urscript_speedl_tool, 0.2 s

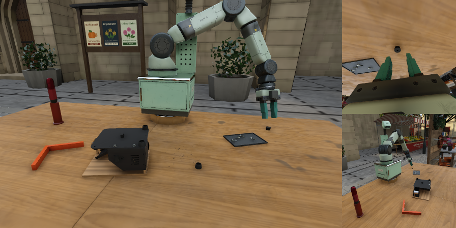R 466 286 817, 8 94 -33, 98 0 22, 40. Camera 353, 0 32 95, 100 0 0

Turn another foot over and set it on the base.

speedl(in_tool([0.009, -0.005, 0.023, 0.00, 0.00, 0.00]), a=5)
rq_move(167)
